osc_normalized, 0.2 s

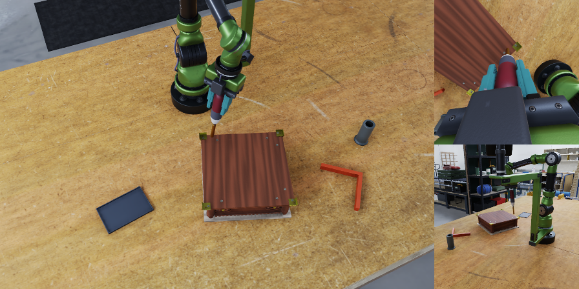R 283 -34 264, 0 -20 -98, -81 -57 11, 33. Camera 943 -341 1097, -53 24 -81, 41 91 1

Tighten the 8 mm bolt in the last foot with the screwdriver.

[-0.010, -0.020, 0.018, 0.116, -0.068, 0.041, 0.51]
